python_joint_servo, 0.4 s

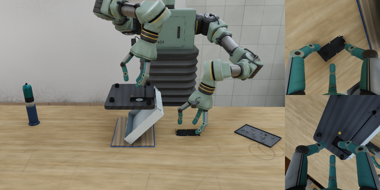R joints 108 14 -108 69 -123 121 98, 592 -152 245, 1 -32 -95, -2 95 -32, 42, tips 0 -29 147, 25 14 146, -25 15 146. L joints 62 24 -65 84 -139 104 -71, 547 70 41, -1 -30 -96, -1 -96 30, 73, tips 0 45 147, 38 -22 146, -39 -22 146. Torso joints 322. Base. Camera 1416 -90 515, -93 -4 -37, -4 100 -1
right.servo_j([1.887, 0.238, -1.890, 1.201, -2.142, 2.117, 1.714])
right.gripper.move(0.042)
right.move_thumb(0.000, -0.029, 0.147)
right.move_index(0.025, 0.014, 0.146)
right.move_middle(-0.025, 0.015, 0.146)
left.servo_j([1.089, 0.417, -1.129, 1.464, -2.427, 1.816, -1.235])
left.gripper.move(0.073)
left.move_thumb(0.000, 0.045, 0.147)
left.move_index(0.038, -0.022, 0.146)
left.move_middle(-0.039, -0.022, 0.146)
torso.move(0.322)
base.move(0.000, 0.000, 0.000)

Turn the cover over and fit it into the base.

right.servo_j([1.887, 0.237, -1.891, 1.200, -2.142, 2.117, 1.713])
left.servo_j([1.056, 0.416, -1.131, 1.466, -2.444, 1.781, -1.217])
left.move_thumb(0.000, 0.045, 0.146)
left.move_index(0.039, -0.022, 0.146)
